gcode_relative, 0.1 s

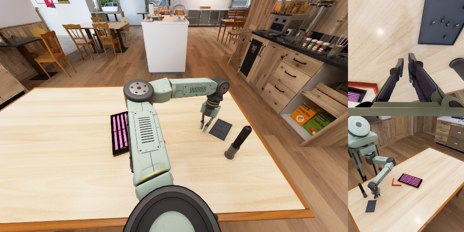R 655 -189 58, -21 16 -97, -60 -80 0, 11. Base. Head -2 45. Camera 237 -3 576, 71 -2 -71, -4 -100 0

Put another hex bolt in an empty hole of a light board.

G91 G1 X2.3 Y-18.5 Z-4.8 A0.4 B-0.1 C-2.7 S11.3
